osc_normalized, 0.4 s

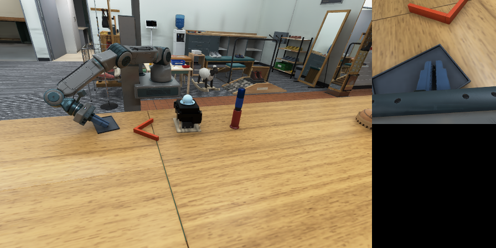R -287 -485 18, 82 -16 -55, -19 -98 0, 6. Base. Camera -184 -1333 458, 28 84 -47, 95 -29 6

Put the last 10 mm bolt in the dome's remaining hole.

[-0.019, 0.004, 0.024, 0.000, 0.000, 0.000, 0.93, 0.000, 0.000, 0.000]
